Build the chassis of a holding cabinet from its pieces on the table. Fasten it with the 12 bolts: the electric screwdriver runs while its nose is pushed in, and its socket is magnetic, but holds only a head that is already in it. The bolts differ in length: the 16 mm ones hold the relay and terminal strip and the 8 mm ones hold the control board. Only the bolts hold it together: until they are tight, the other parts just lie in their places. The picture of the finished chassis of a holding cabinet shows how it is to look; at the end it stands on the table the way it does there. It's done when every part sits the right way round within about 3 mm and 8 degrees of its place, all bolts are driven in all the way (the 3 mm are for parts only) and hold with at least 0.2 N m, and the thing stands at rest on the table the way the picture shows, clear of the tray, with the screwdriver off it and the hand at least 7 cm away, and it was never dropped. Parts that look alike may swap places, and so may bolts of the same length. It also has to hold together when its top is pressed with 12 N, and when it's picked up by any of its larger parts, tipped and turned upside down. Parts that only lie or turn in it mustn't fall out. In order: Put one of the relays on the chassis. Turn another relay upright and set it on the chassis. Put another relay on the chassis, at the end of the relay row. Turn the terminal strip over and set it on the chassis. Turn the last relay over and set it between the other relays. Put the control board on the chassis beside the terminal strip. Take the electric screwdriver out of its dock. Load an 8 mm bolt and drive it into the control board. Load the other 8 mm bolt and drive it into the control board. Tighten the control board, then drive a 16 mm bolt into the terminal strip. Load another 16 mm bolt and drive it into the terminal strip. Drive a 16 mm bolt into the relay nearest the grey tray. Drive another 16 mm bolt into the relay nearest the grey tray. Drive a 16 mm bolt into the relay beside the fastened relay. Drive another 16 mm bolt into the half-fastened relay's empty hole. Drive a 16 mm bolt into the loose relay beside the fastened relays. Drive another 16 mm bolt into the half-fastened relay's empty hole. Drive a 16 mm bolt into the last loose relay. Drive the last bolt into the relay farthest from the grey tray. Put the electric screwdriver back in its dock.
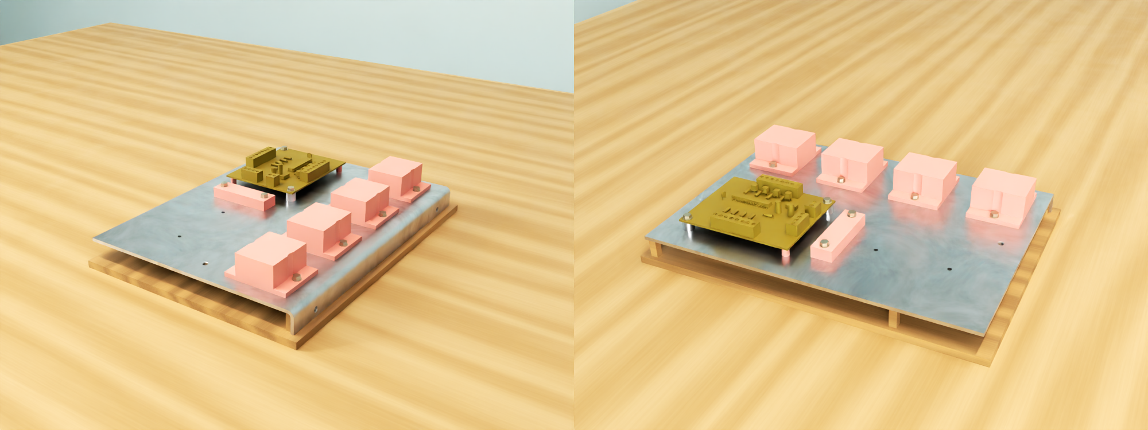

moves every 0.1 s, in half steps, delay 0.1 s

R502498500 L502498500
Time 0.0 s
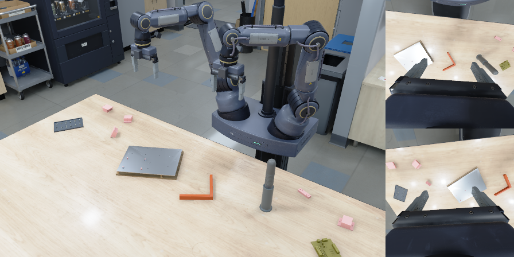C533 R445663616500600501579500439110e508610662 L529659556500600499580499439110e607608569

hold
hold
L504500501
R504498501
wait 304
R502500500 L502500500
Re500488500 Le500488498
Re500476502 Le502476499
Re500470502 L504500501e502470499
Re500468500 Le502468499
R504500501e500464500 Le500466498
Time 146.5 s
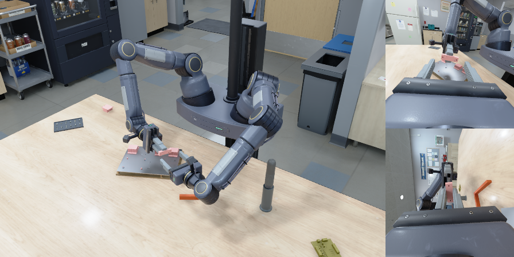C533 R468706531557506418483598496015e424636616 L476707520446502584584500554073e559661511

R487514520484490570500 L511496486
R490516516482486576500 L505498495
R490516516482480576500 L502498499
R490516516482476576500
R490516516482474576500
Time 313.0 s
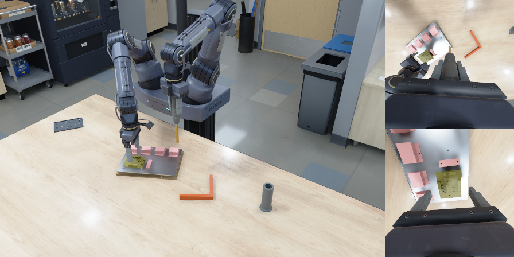C533 R432731561500600497485497401094e419629627 L479672549499600499568499427031e527592609

hold
R500500502
hold
hold
hold
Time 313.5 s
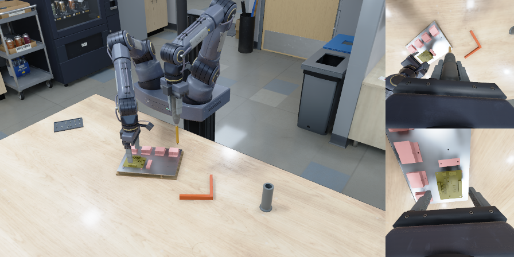C533 R432733561500600497485497401094e419630627 L479672549499600499568499427031e527592609

hold
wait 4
R500500502
R500504502
R497512503502500499500
R497518503504500499500
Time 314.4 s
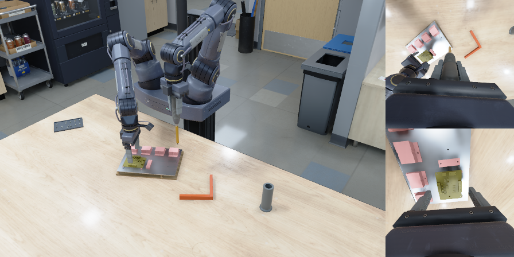C533 R432733561500600497485497401094e419631627 L479672549499600499568499427031e527592609

R498518501504500499500
R500514502
R500506502
R500500502500500500500
hold
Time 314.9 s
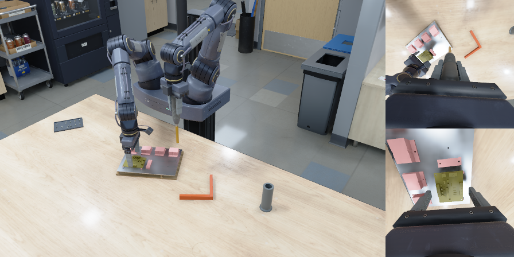C533 R431737561501600500485500401094e419634625 L479672549499600499568499427031e527592609

hold
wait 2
R499502504
R501506504
R501508504
R501510502
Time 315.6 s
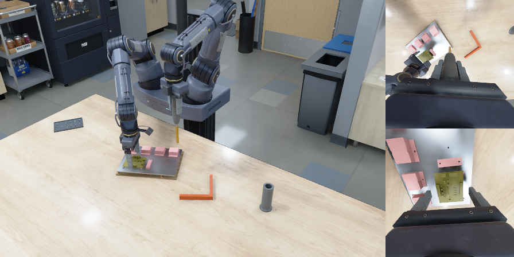C533 R431738561501600500485500401094e419635625 L479672549499600499568499427031e527592609

R501510502
R500508502
R500508500
R500508500
R500508502
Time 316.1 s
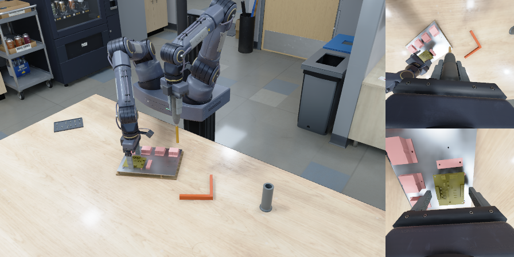C533 R432741561501600500485500401094e419637624 L479672549499600499568499427031e527592609

R500508502
hold
hold
hold
hold
hold
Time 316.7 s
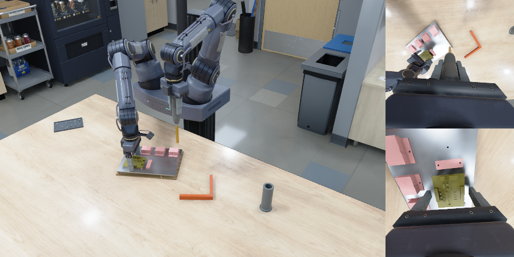C533 R432743561501600500485500401094e419638623 L479672549499600499568499427031e527592609

hold
R500498502500500500460
R500498502500500500460
R500498502500500500460
R500498502500500500460
R501498504500500500460
R501500504500500500490
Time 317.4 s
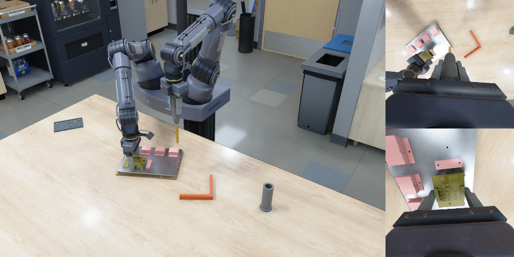C533 R432743561501600500485501401072e419638623 L479672549499600499568499427031e527592609

R500500502500500500490
R500500502500500500490
hold
hold
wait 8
R499496504
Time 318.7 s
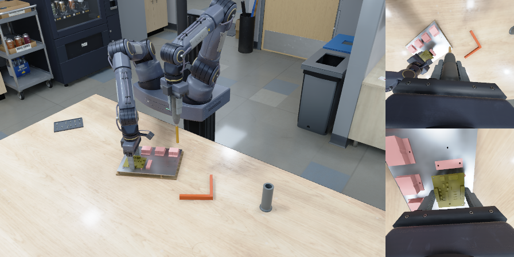C533 R432743561501600500485500401071e419638623 L479672549499600499568499427031e527592609

R499490504
R500478500
R500466498e494488507
R501458496
R499460498500500502500
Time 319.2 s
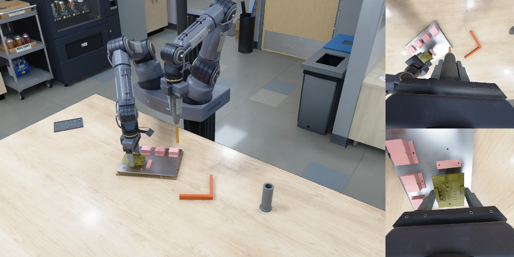C533 R432738561501600500485501401071e419636624 L479673549499600499568499427031e527592609

R499468498
R498484500
R498496500
R500506502
R500508502500500502500
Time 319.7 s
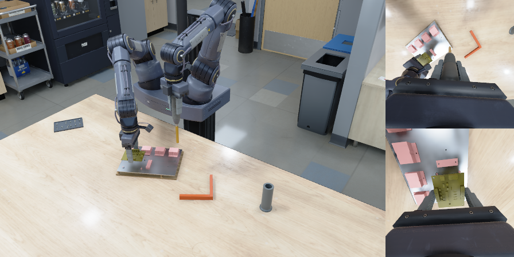C533 R431733560500600500485500401071e419633625 L479672549499600499568499427031e527592609

R500504502
R500500502
hold
hold
hold
hold
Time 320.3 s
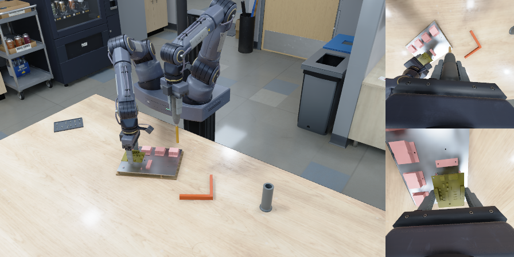C533 R431734559499600500485500401071e419634625 L479672549499600499568499427031e527592609

hold
hold
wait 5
R500500502
R501504502
R500512502499500498500
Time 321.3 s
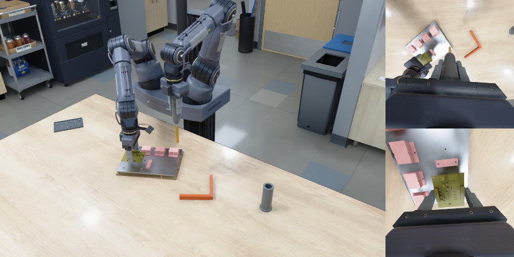C533 R431734559499600500485500401071e419634625 L479672549499600499568499427031e527592609

R499520504
R499526506499502498500
R499526506
R499520504
R501514504
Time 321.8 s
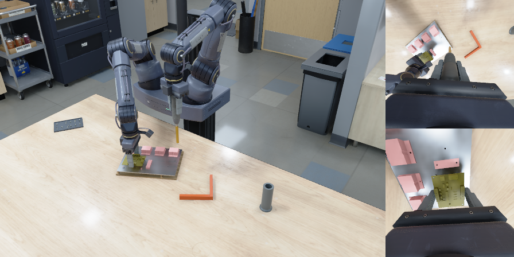C533 R431740560501600500484500401071e419637624 L479672549499600499568499427031e527592609

R501510502
R500506502
hold
hold
hold
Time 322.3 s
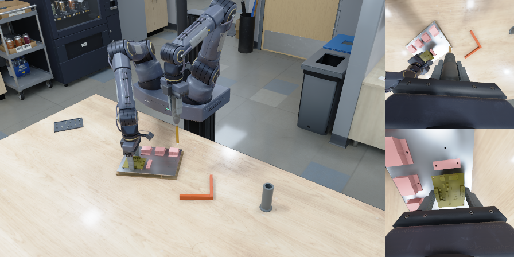C533 R432743560501600500484500401071e419639623 L479672549499600499568499427031e527592609

hold
hold
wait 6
R498498501
hold
R497500503
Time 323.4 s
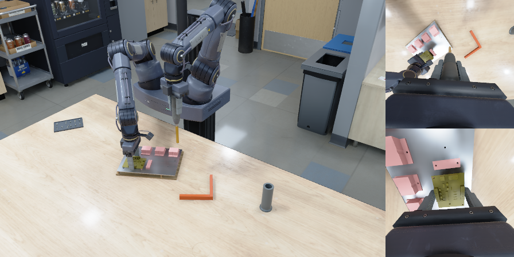C533 R431743560501600500484500401071e419639623 L479672549499600499568499427031e527592609

hold
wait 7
R500500502500500500514
R500500502500500500510
hold
hold
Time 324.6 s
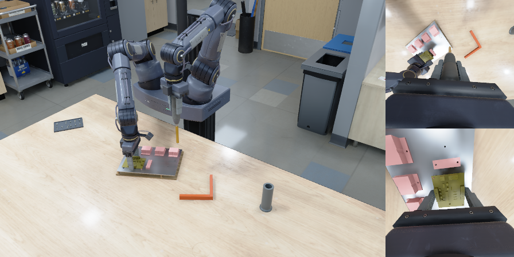C533 R431743560501600500484500401080e419639623 L479672549499600499568499427031e527592609

hold
hold
hold
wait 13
R500496502
R500490502
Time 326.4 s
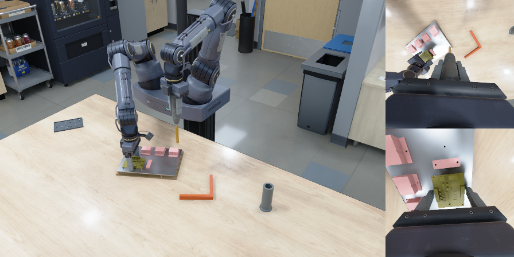C533 R431743560501600500484500401081e419639623 L479672549499600499568499427031e527592609

R500480502
R501464502
R501450504
R501446504
R500446502
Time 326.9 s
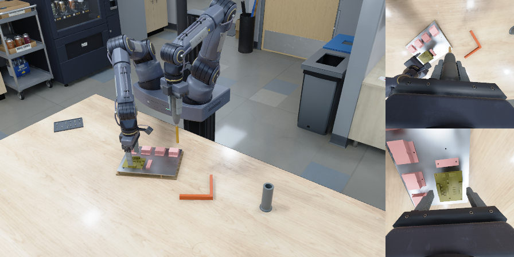C533 R431734560501600500484500401081e419634625 L479672549499600499568499427031e527592609

R500454502
R500468502
R499484504
hold
hold
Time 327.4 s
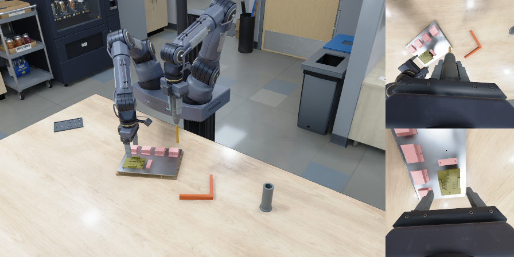C533 R431726560501600500484500401081e419629628 L479672549499600499568499427031e527592609

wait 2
B499498500
B494488500
L499496506 B487474500
R496496507 B481463500
B478457499
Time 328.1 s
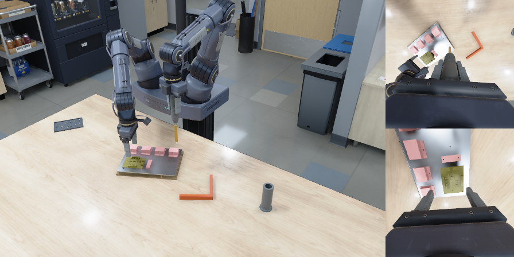C533 R429726565501600500484500401081e416629633 L477673554499600499568500427031e524592614

B479458499
B483465500
B489478500
hold
hold
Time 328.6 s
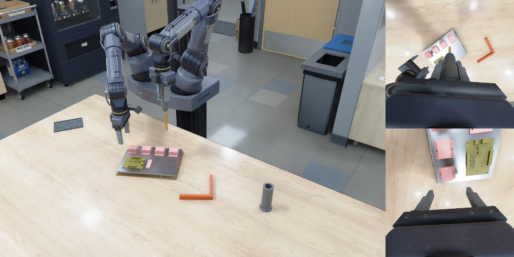C533 R418726585501600500484500401081e406629652 L466672575500600498568499427031e514592633

hold
hold
hold
hold
hold
